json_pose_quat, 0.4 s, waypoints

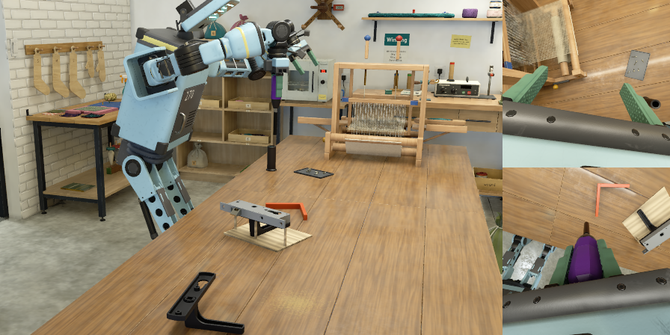R 532 -348 403, 0 0 -100, 50 -86 0, 34. L 540 350 442, 57 0 -82, -41 -86 -29, 110. Base. Camera 922 -2301 637, -23 94 -24, 97 24 1
{"right": {"position": [0.532, -0.348, 0.403], "rotation": [0.000, -0.965, -0.260, 0.000], "gripper": 0.034}, "left": {"position": [0.540, 0.350, 0.442], "rotation": [0.076, -0.921, 0.249, -0.291], "gripper": 0.110}, "base": [0.000, 0.000, 0.000]}

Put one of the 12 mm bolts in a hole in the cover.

{"right": {"position": [0.531, -0.349, 0.404], "gripper": 0.000}, "left": {"rotation": [0.075, -0.921, 0.250, -0.291]}, "base": [0.023, -0.057, -0.001]}
